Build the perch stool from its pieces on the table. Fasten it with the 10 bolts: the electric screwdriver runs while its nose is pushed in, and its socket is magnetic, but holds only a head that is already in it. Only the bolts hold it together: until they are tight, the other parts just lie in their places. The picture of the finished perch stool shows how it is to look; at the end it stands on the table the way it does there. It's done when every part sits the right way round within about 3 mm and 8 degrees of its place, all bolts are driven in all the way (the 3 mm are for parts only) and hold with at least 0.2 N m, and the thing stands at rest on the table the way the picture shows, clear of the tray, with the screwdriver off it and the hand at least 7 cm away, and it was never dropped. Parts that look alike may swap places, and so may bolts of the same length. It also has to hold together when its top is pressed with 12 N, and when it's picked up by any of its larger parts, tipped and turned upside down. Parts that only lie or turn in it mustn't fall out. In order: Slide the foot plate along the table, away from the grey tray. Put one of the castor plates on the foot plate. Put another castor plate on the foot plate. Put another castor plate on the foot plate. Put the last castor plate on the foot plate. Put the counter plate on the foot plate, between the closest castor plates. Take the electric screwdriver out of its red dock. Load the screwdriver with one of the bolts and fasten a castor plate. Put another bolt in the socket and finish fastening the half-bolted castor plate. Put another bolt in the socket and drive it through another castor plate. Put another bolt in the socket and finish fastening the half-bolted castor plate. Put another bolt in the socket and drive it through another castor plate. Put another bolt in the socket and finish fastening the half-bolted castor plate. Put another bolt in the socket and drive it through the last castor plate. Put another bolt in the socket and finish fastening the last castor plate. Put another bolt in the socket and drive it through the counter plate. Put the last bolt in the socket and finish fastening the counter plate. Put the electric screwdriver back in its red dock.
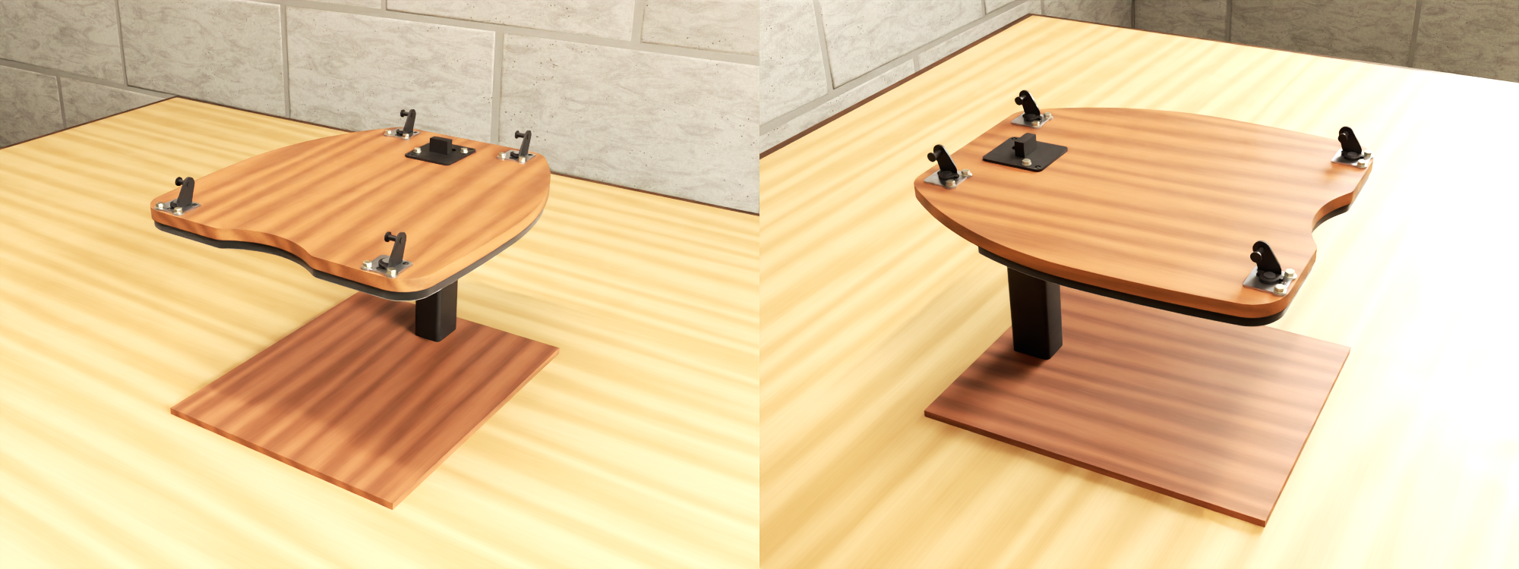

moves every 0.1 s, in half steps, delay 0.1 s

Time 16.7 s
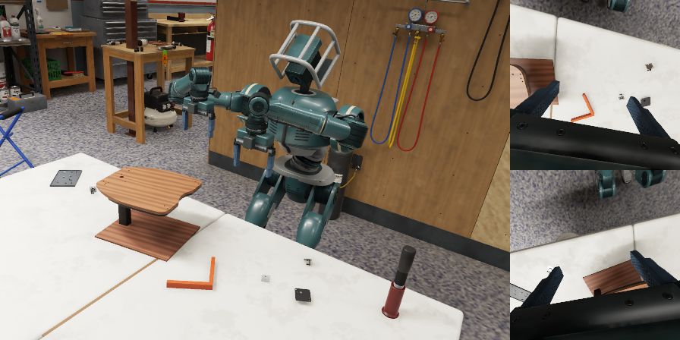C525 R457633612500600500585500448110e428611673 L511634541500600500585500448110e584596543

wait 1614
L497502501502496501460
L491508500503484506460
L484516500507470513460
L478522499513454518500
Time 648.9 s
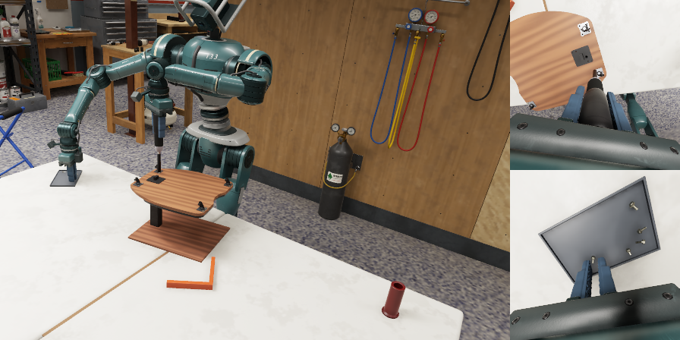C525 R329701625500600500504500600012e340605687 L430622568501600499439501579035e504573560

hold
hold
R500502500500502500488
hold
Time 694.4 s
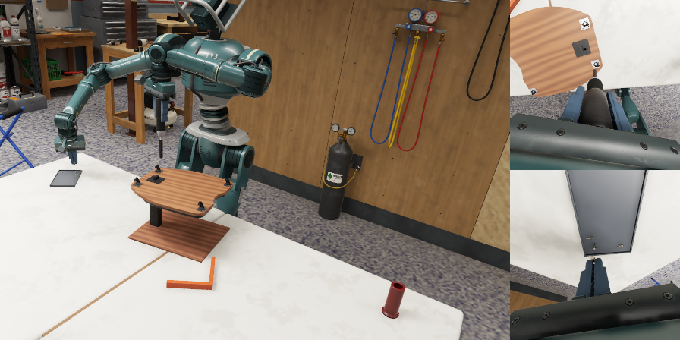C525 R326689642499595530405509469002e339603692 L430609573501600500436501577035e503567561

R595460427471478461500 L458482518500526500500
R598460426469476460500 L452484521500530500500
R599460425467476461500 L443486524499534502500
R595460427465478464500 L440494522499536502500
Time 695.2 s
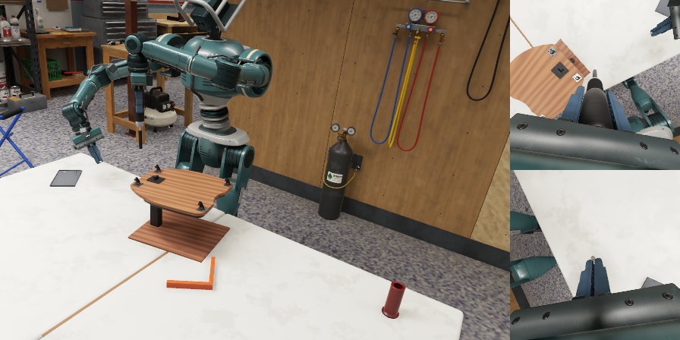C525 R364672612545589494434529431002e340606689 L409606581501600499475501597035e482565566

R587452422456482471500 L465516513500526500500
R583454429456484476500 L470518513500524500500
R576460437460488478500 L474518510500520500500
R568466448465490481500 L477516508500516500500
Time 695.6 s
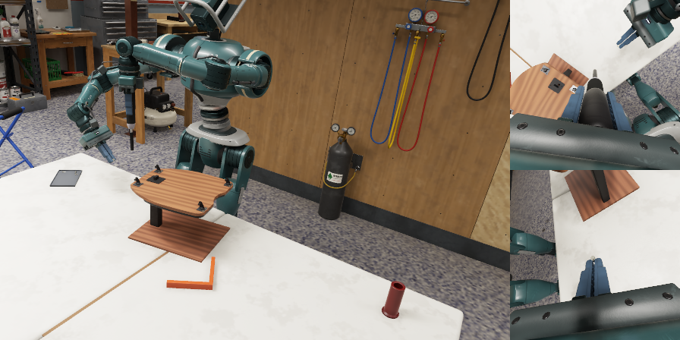C525 R382662596563574476448517416002e342611684 L402610584500600500494500600035e474567569

R556472458469492485500 L482512508500514500500
R541480468476496489500 L484510507500510500500
R529486477483498493500 L488506505499508502500
R516492488490498497500 L495502502
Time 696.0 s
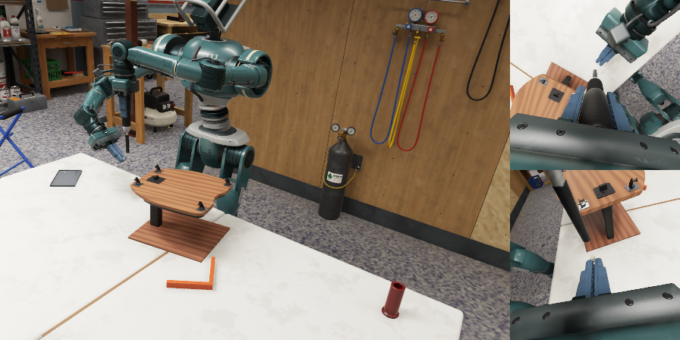C525 R394656587573559465455503411002e346616681 L397613586501600500504500600035e470568571

L499500502500502500500
hold
hold
hold
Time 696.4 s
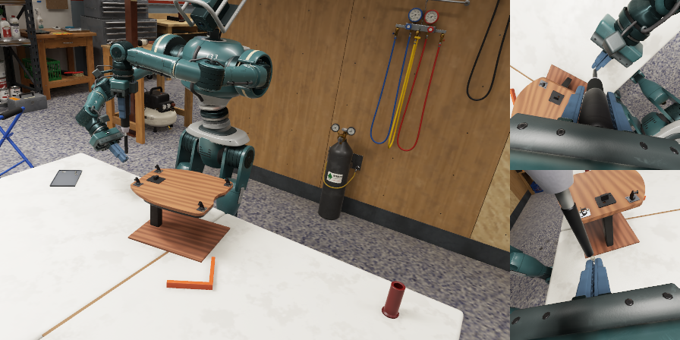C525 R397655586574556463456500410002e347617680 L397614586500600500507500600035e470569571

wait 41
L501502498
L502508497
L502512497
R500498500 L500512496
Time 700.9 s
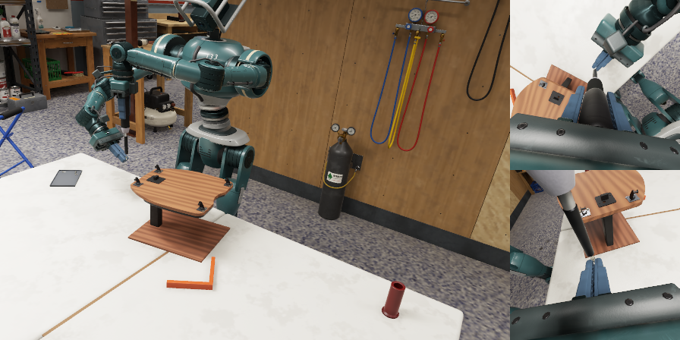C525 R396655586574557463456500410002e347617680 L397615586500600500506500600035e470569571

L501510498
L500506500
L498504503
L495502504
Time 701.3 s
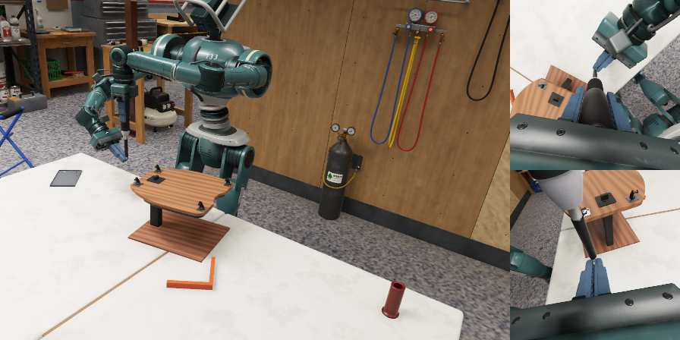C525 R396655586574557464456500410002e347617680 L397617585500600500506500600035e470570571

hold
L499500497
L502498497
L504498497
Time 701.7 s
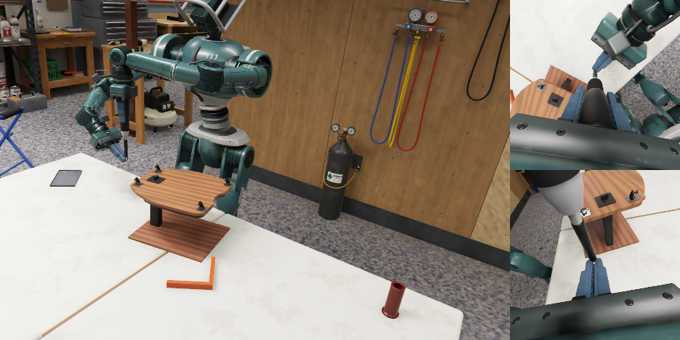C525 R396655586574557463455500410002e347617680 L396617585501600500507500600035e470570571

L504500500
L504500505
L503500504
L500500500
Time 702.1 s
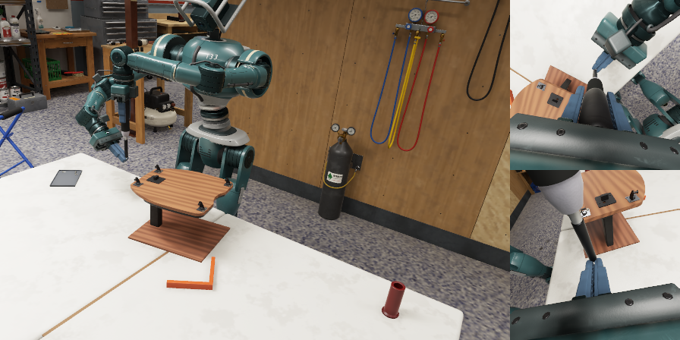C525 R397655586574557464456500410002e347617680 L397617585500600500506500600035e471571571

L498500499
hold
hold
hold
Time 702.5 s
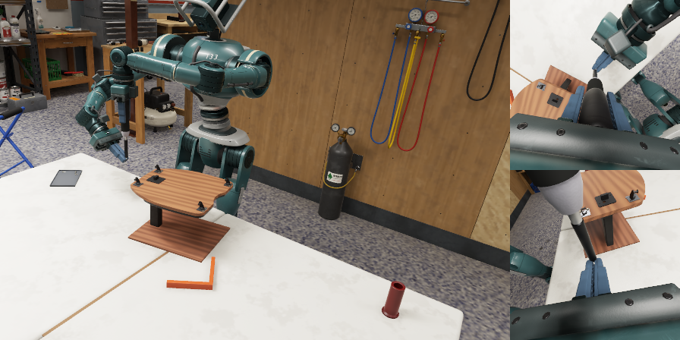C525 R396655586574557464456500410002e347617680 L397618585500600500506500600035e470571571

hold
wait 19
R500500500498500499514
R500500500498500499510
hold
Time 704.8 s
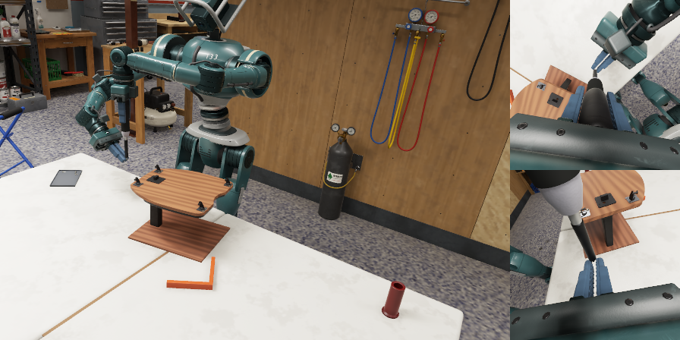C525 R396655586574556463456500410010e347617680 L397618586500600500506500600035e470571571

L500498500
R494498503 L500494500
R481490510502500501500 L501482498
R462486523509504500500 L501472494
R445496541525514496500 L505466487
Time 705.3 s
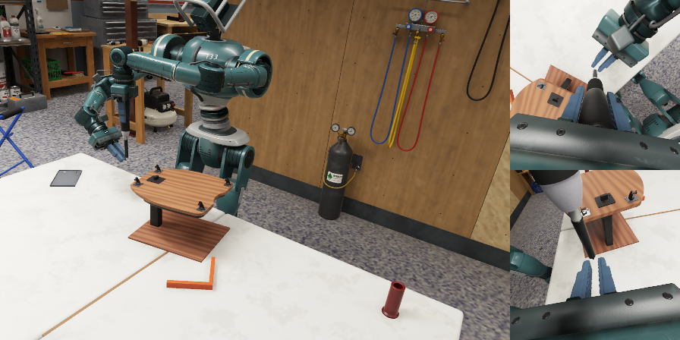C525 R395654586574556463455500410012e346617681 L397617585500600500507500600035e470570571

R429514554542526491500 L512464475
R424534559558536491500 L517464461
R427546558569546490500 L522466453
R430548555573552492500 L526470446
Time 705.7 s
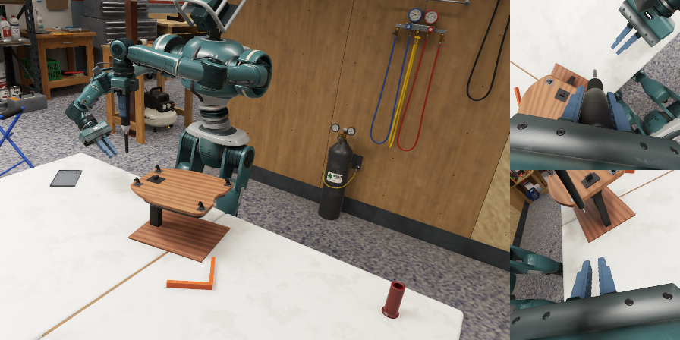C525 R381657596571563468442526423012e342612689 L399610580500600500506500600035e473567570

R435546555572554494500 L530476441
R439542553571556496500 L531482440
R440542554570560498500 L531488440
R441542552568562501500 L531498440
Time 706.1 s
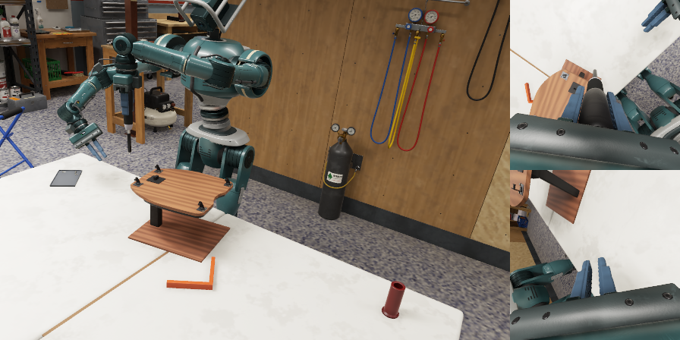C525 R367666608563574478423558473012e340607693 L405605568500600500507500600035e479565567

R441542552564562504500 L531506440
R438544550562566507500 L530514439
R435546551561568509500 L526516441
R433546554558570511500 L524518449
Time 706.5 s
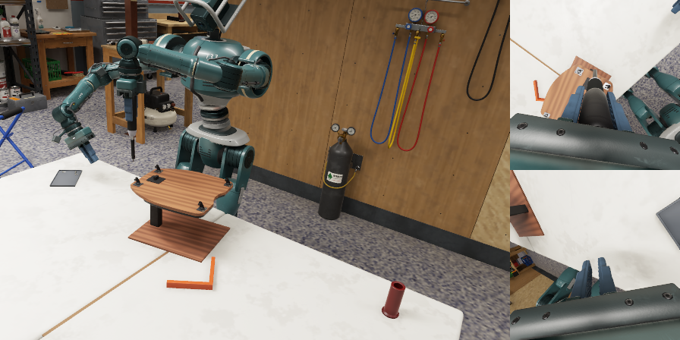C525 R354676619553584488424553537012e339604695 L412606556500600500506500600035e485566565

R435546555554568514500 L521516459
R437546556550566514500e498492499 L519514465
R441544552542560514500 L517512469
R447538546533550514500 L515510474
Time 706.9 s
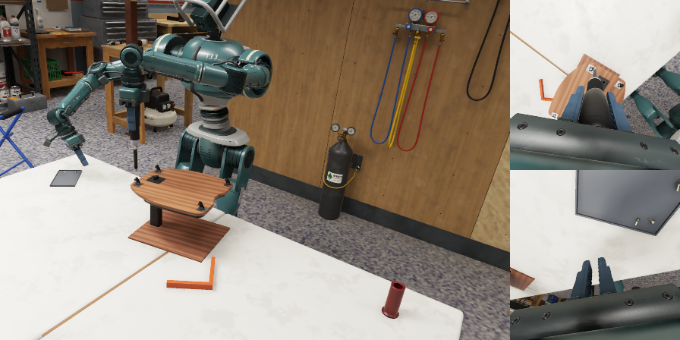C525 R340685630543590500452523585012e338603695 L416610546500600500506500600035e488568563

R457530536524536511500 L512506479
R468520528518526508500 L509504484
R480512519510516506500 L506504490
hold
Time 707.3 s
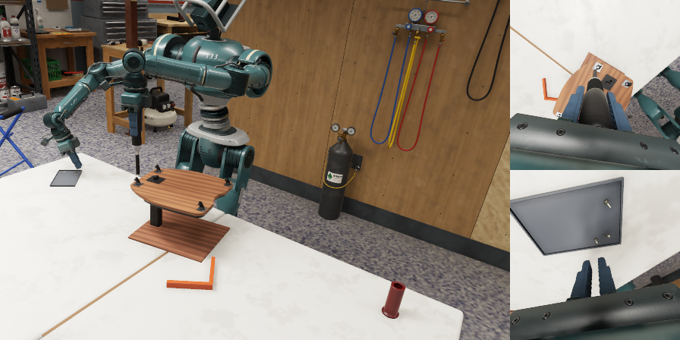C525 R331692638536593506479502598012e339604694 L419612541500600500506500600035e490569563

hold
R500500500500500500500 L499498502499500502500
hold
hold
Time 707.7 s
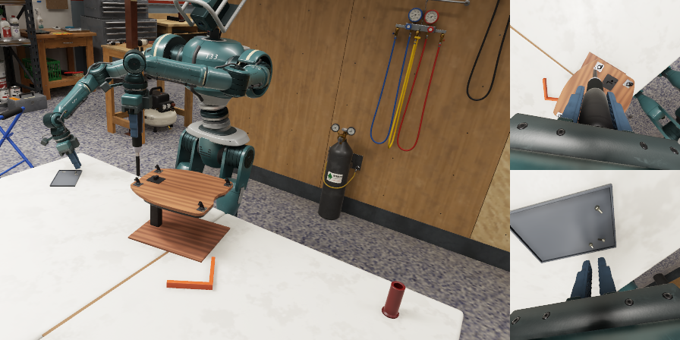C525 R330693639535593507482500598012e338604694 L419612541500600499506501600035e490569563

hold
hold
hold
hold
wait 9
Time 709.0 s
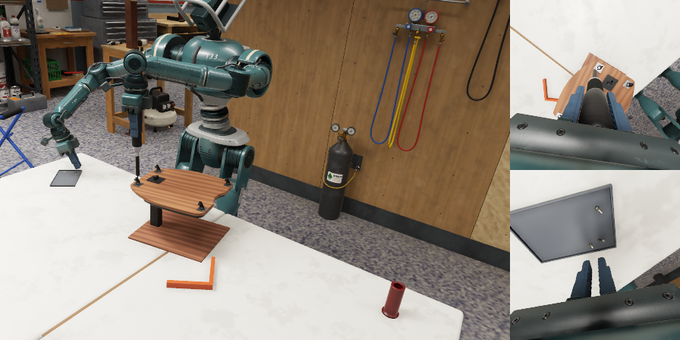C525 R330693639535593507482500598012e339604694 L419612541500600499506501600035e491569563

hold
hold
hold
hold
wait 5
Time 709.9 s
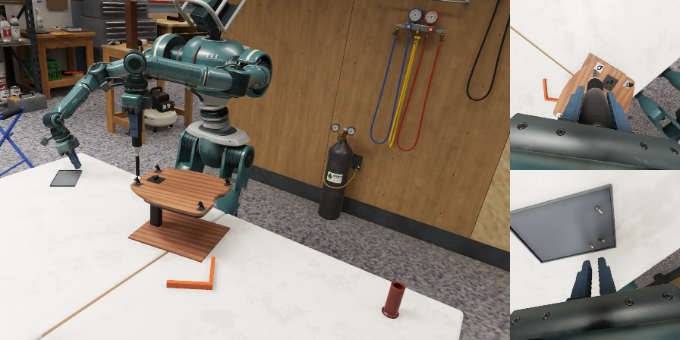C525 R330693639535593507482500598012e338604694 L419612541500600499506501600035e491569563

hold
hold
hold
hold
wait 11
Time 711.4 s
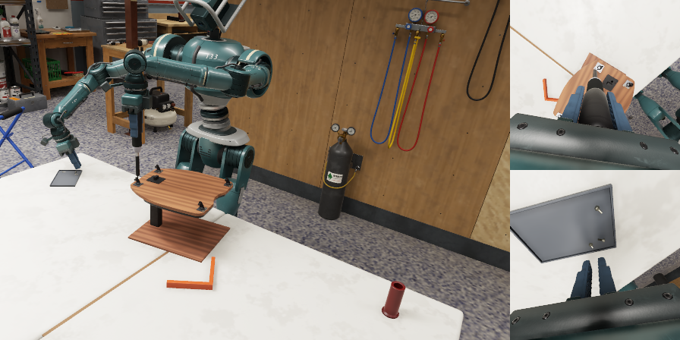C525 R330693639535593507482500598012e338604694 L419612541500600499506501600035e491569563

hold
hold
hold
hold
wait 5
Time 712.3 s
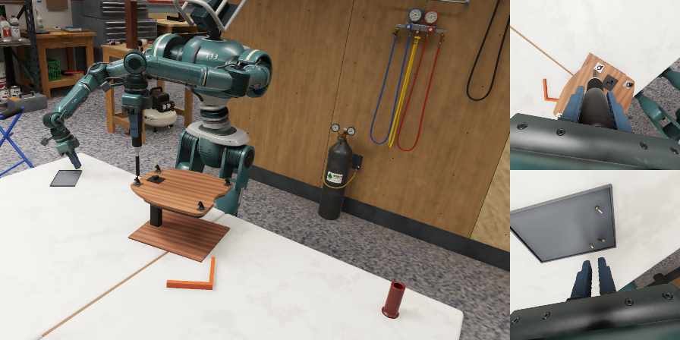C525 R330693639535593507482500598012e338604694 L419612541500600499506501600035e491569563

hold
hold
hold
hold
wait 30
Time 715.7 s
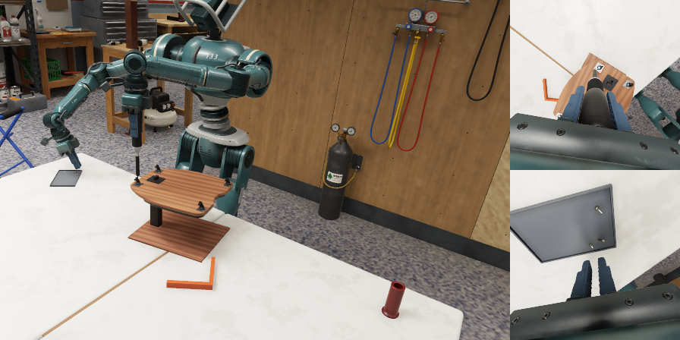C525 R330693639535593507482500598012e338604694 L419612541500600499506501600035e491569563

hold
hold
hold
hold
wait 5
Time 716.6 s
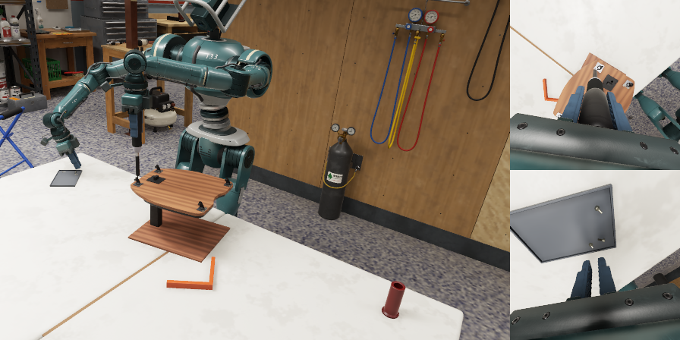C525 R330693639535593507482500598012e338604694 L419612541500600499506501600035e491569563

hold
hold
hold
hold
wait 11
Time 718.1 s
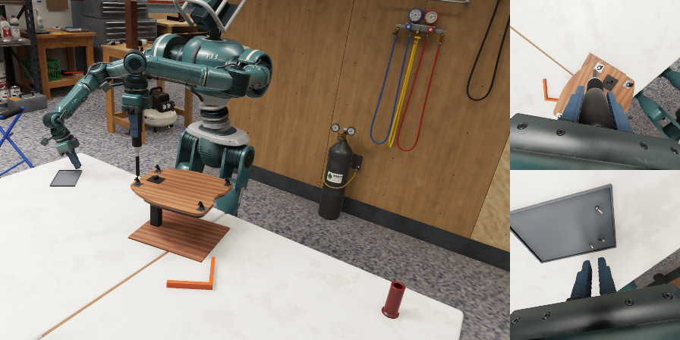C525 R330693639535593507482500598012e338604694 L419612541500600499506501600035e491569563

hold
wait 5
L501502498
L502508497
L504514497
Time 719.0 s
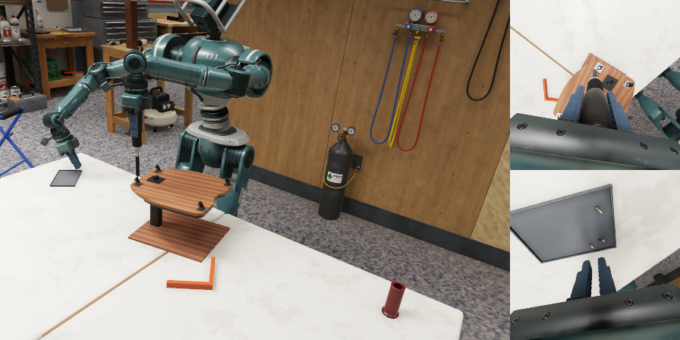C525 R330693639535593507482500598012e338604694 L419613541500600499506501600035e491569563

L503516499
L501516498
L499518497
L500516500
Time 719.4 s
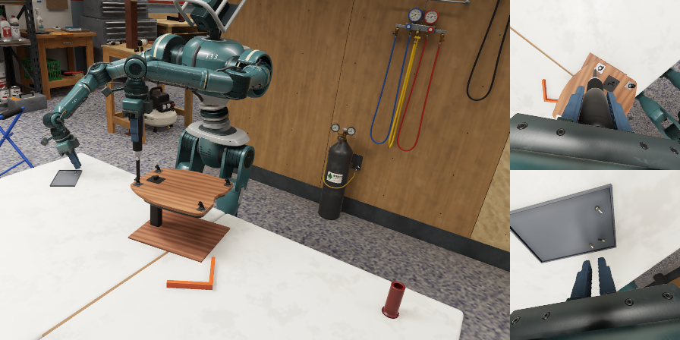C525 R330693639535593507482500598012e339604694 L420616540500600499506501600035e491571562

L501514503
L501508503
L498504503
L497500505
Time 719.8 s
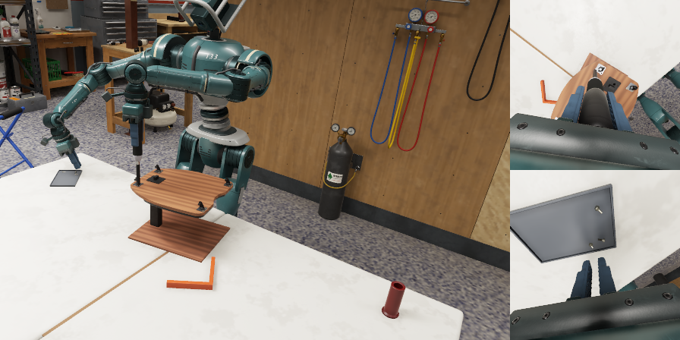C525 R330693639535593507482500598012e338604694 L420619540500600499506501600035e491573562

L494500506
L497498501
L499498497
L504500497
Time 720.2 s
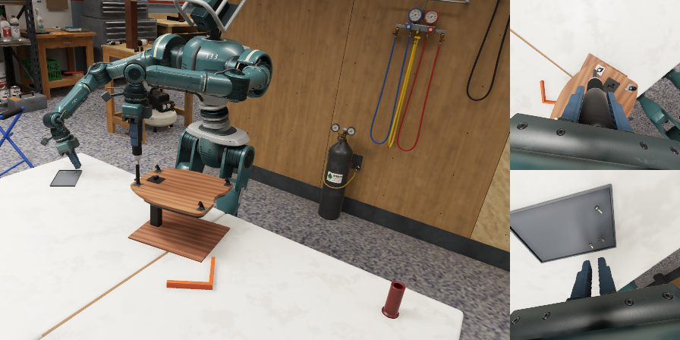C525 R330693639535593507482500598012e339604694 L419619541500600499506501600035e491573562

hold
L503502502
hold
L502504501
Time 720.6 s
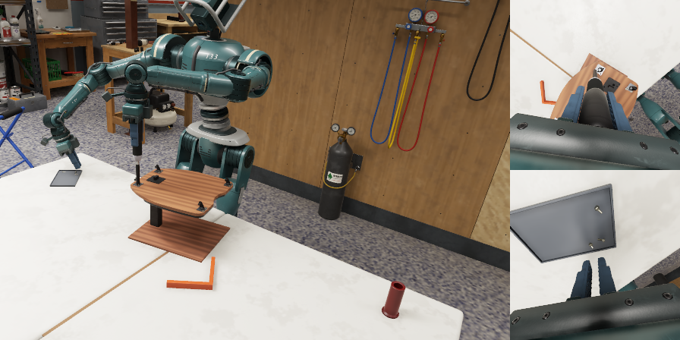C525 R330693639535593507482500598012e339604694 L419619541499600499506501600035e492573562

hold
hold
L500504500
hold
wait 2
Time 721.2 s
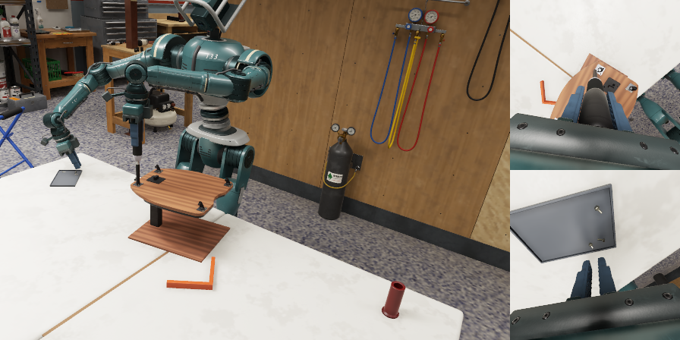C525 R330693639535593507482500598012e339604694 L419620541499600499506501600035e492573562

hold
L503502499
L504500500500500500500
hold
L499500502
L496500500
